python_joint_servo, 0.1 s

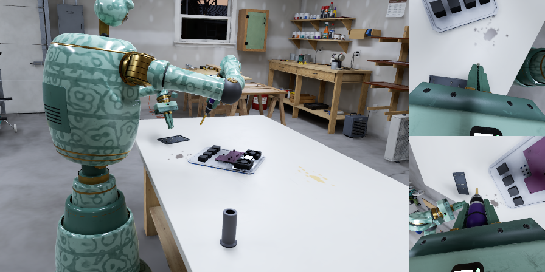R joints 77 53 -60 100 130 -98 -102, 506 -202 248, 4 50 -86, -7 -86 -50, 32. L joints 55 22 -59 101 100 -100 170, 433 -4 109, -9 -47 -88, -97 24 -3, 2. Torso joints 307. Base. Camera -716 -1223 557, 72 63 -28, 66 -75 4
right.servo_j([1.346, 0.922, -1.051, 1.748, 2.266, -1.715, -1.778])
right.gripper.move(0.032)
left.servo_j([0.959, 0.379, -1.029, 1.759, 1.740, -1.739, 2.969])
left.gripper.move(0.002)
torso.move(0.307)
base.move(0.000, 0.000, 0.000)

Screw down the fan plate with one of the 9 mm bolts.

right.servo_j([1.345, 0.924, -1.051, 1.749, 2.267, -1.714, -1.778])
right.gripper.move(0.000)
left.servo_j([0.903, 0.291, -0.955, 1.629, 1.703, -1.593, 2.839])
left.gripper.move(0.000)
